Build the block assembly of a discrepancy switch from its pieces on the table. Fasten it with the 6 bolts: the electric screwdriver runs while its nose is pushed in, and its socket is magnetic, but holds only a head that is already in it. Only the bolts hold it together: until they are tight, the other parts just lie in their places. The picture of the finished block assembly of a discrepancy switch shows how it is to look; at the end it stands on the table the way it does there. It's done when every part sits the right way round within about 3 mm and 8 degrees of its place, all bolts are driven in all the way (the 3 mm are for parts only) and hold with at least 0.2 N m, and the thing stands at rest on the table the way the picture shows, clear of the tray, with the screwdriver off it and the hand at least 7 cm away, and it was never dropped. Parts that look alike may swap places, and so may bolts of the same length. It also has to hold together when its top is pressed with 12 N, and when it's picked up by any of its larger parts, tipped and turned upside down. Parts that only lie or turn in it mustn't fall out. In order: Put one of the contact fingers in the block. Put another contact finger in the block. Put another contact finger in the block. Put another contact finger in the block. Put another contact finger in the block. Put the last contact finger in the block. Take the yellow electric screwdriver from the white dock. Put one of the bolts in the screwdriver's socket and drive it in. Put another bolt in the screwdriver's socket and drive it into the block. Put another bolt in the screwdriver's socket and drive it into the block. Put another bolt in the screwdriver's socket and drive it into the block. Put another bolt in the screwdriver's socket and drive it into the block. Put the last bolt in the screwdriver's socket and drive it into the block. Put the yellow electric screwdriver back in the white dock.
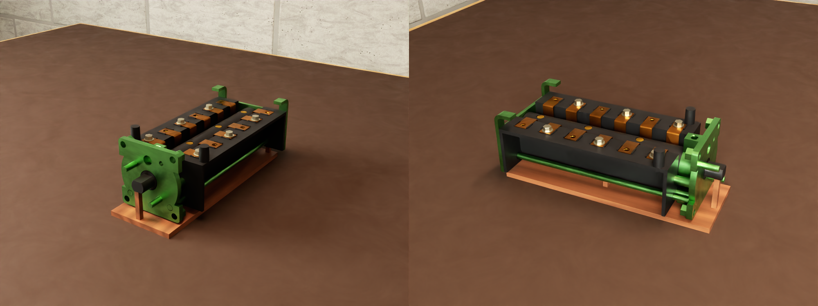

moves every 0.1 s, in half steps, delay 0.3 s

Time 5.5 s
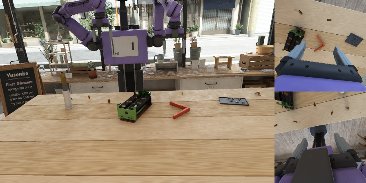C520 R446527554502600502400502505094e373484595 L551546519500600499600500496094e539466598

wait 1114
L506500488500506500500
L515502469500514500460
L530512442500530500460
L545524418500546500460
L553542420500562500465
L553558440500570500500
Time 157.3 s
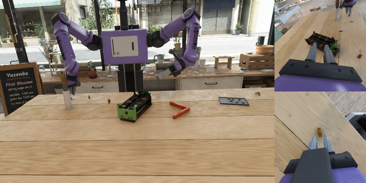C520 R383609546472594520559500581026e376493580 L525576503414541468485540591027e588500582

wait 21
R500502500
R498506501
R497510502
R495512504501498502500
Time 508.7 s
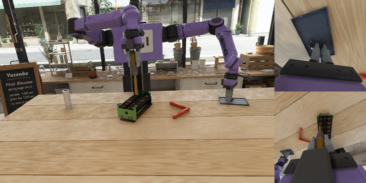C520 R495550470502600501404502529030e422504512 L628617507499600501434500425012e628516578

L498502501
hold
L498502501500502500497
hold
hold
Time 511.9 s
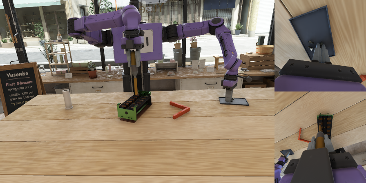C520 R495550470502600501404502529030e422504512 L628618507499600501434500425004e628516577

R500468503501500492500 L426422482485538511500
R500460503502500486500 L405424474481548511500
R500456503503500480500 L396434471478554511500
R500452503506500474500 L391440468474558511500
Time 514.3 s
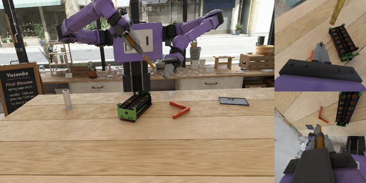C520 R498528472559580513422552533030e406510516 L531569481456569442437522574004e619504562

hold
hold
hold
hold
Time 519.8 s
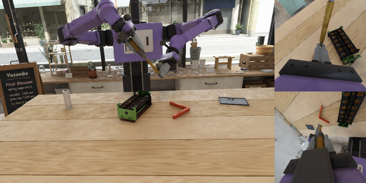C520 R502533472560579514422553534030e407514515 L527567479454566440442528576004e617504559

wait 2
R501500502
R502502503
R505504504
R504504502
R504504502
R504504502 L498498501498500501500
R504504502 L498498501
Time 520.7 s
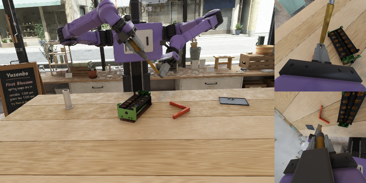C520 R502534473560579514422553534030e407514515 L527567479454566440442528576004e617504559

R505504504
R505506504
hold
R504506502
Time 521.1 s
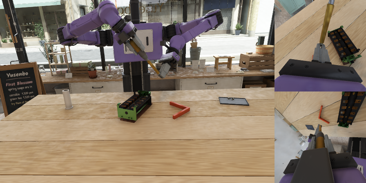C520 R503534473560579514422553534030e407514515 L527568479455566440441529576004e617504559

hold
hold
R505504504
R505504504
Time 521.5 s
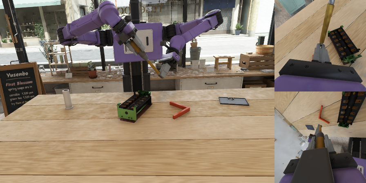C520 R503535473560579514422553534030e407514515 L527568479455566440441529576004e617504559

hold
R504506502
hold
R504504502
hold
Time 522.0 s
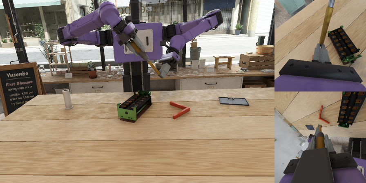C520 R503535473560579514422553534030e407514515 L527568480455566440441528576003e617504559

hold
R504504502
hold
hold
R504504502
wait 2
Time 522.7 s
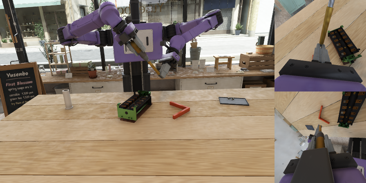C520 R504536473560579514422553534030e407514515 L527568479455566440441529576004e617504559

hold
hold
R501500502
R501498502
hold
R501500502
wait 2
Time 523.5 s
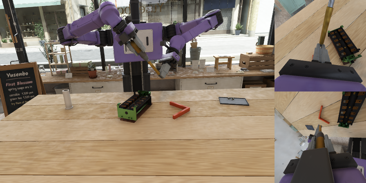C520 R503535473560579514422553534030e407514515 L527568479455566440441529576004e617504559

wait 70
L497496500498500501514
L497496500498500501508
hold
hold
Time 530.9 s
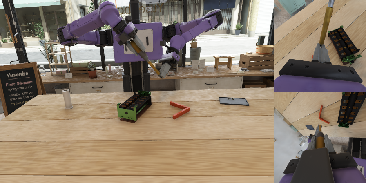C520 R503535473560579514422553534030e407514515 L527568479455566440441529576005e617504559

L502496503
R497494500 L511486515
R493490500 L524474527504498502500
R489484498e496502501 L547478535517484510503e532498555
R486478501 L570494536532468521500
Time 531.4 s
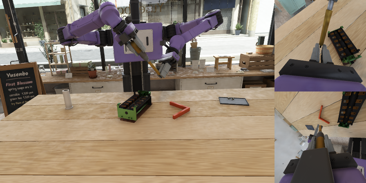C520 R504536473560579514422553534030e407514515 L527567479455566440441529576012e617504559

R482476506500500503500 L583512534544454527495
R479478512499500508500 L587522529548448529500
R479488525496500515500 L585526525548446529500
R480498537495500521500 L585528523549444527500
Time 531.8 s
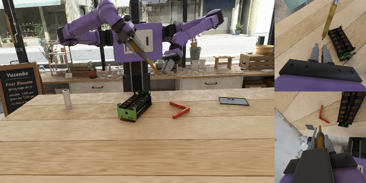C520 R502534473560579514422553534030e407514515 L534564484456568442434519573015e622504568

R483508544495500523500 L585530523548442525500
R487512547494500526500 L585532523546440523500
R488518545494500526500e499482506 L584534521544438523500
R488520545494500526500 L586532520544436523500
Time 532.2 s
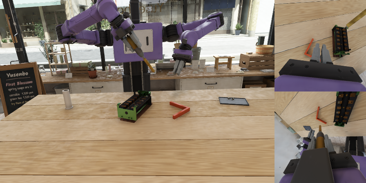C520 R498531476554583512418548533030e405510516 L549568489460576449414487549010e627507578

R490522544495500523500 L584532521542436521500
R490522544495500523500 L584532521543434518500
R493524545496500522500 L582534522540434515500
R493524545496500522500 L583536519539432514500
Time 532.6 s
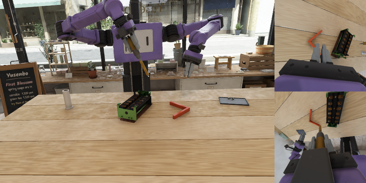C520 R496534484539591509412535531030e404507518 L564573492466583457406466508010e629511585

R493526542495500521500e509486499 L583536519537432513500e504516516
R492528540495500521500 L583536519535430512500
R495530538497500520500 L583536519534430510500
R496530535497500520500 L582536518533428508500
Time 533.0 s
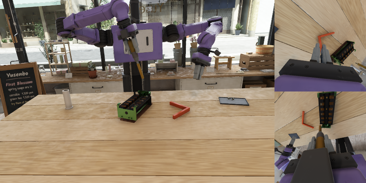C520 R495539492526596506408523530030e405503519 L578579496471589465417459463010e631514590

R497528530497500517500 L582536518532428507500
R496524525497500512500 L582536518530428503500
R495524521497500510500 L580538519528428502500
R497522517499500508500e509504496 L579538517527428500500
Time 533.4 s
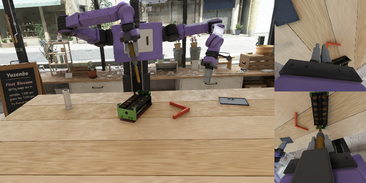C520 R494544499514599504405512530030e407500518 L593586499478594474445466424010e631516592

R498522514499500508500 L580540519526426499500
R500518510 L580544519525426497500
R500516507 L580546519522426496500
R499514506500500503500 L578550520521428495500
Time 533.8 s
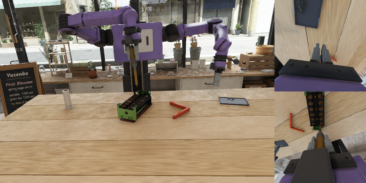C520 R493549503506600501405506530030e409499518 L608593502485597483485480403010e631516592

R499514506 L572548517517434493500
R498512504 L562546514514442492500e495496469
R500510503 L547540511510456493500
R498508501 L536536509508468494500
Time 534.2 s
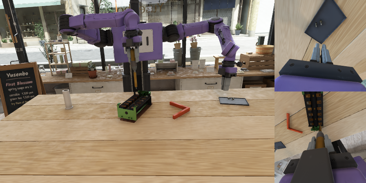C520 R493552505504600501405503530030e410500517 L623601506492599492530494405010e631514588

R498508501 L522530506505480496500
R498506501 L512524503503488498500
L506514501
hold
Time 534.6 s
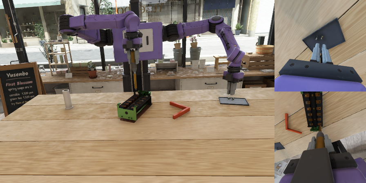C520 R493554505503600501405502530030e410500517 L632609508497600498557500418010e630513583

hold
hold
hold
hold
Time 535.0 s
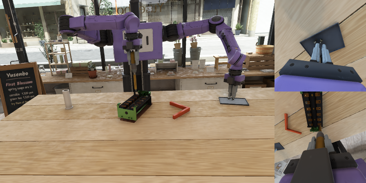C520 R493555505503600501405502530030e410501517 L634612509498600499561501421010e629514581

hold
hold
hold
hold
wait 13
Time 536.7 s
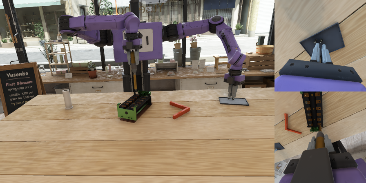C520 R493555505503600501405502530030e410501517 L634612509499600499561500421010e629514581

hold
hold
hold
hold
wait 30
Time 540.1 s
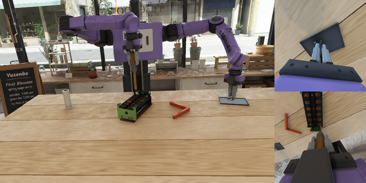C520 R493555505503600501405502530030e410501517 L634612509499600499561500421010e629514581

R500500500
R498508501e500512497
R498518501
R498522501
R499520498
R497516500
R498512501
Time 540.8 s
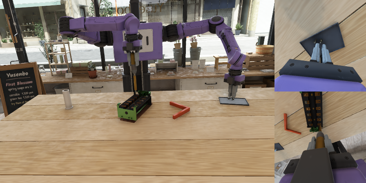C520 R493557505503600501405502530030e410502516 L634612509499600499561500421010e629514581

R498510501
R500508500
hold
R500502500
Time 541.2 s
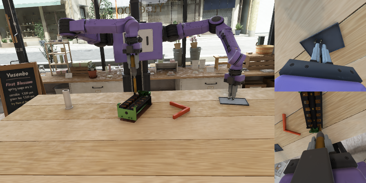C520 R492560505503600501405502530030e409504516 L634612509499600499561500421010e629514581

hold
R498502501
hold
R498502501
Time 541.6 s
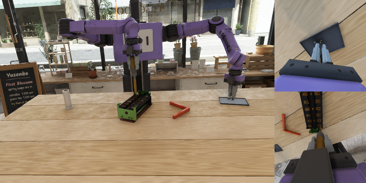C520 R492562505503600501405502530030e409504516 L634612509499600499561500421010e629514581

R500500500
R502500499
R502500499
R501502502
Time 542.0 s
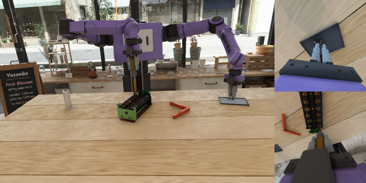C520 R492562505503600501405502530030e409505516 L634612509499600499561500421010e629514581

hold
R498500501
hold
R500500500
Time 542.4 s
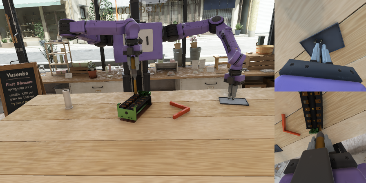C520 R493563505503600501405502530030e410505515 L634612509499600499561500421010e629514581

hold
hold
hold
R500498500
